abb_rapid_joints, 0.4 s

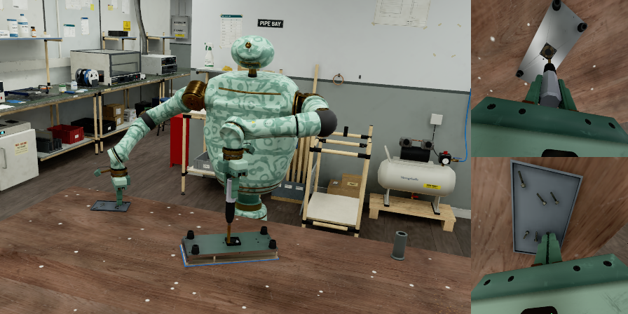R joints -28 57 12 106 82 -89 -98, 264 -496 775, 0 0 -100, -75 -66 0, 2. L joints 98 21 -98 91 123 -100 62, 485 65 992, 0 0 -100, 63 78 0, 29. Torso joints 348. Base. Camera 1757 454 1515, -92 -27 -29, -30 95 5
T_ROB_R: MoveAbsJ [-28.3,57.3,12.0,106.3,81.7,-88.6,-98.2], vmax, fine, tool0;
T_ROB_R: g_MoveTo 1.8;
T_ROB_L: MoveAbsJ [98.5,20.7,-97.7,91.4,122.5,-100.0,62.4], vmax, fine, tool0;
T_ROB_L: g_MoveTo 29.2;
Set_torso [348.1];
Set_base [0.0,0.0,0.0];

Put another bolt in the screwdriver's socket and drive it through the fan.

T_ROB_R: MoveAbsJ [-30.4,58.7,14.4,108.5,83.5,-89.6,-96.4], vmax, fine, tool0;
T_ROB_R: g_MoveTo 0.2;
T_ROB_L: MoveAbsJ [98.9,20.7,-97.7,91.5,123.0,-100.3,62.6], vmax, fine, tool0;
T_ROB_L: g_MoveTo 19.2;
Set_base [0.0,0.3,0.0];
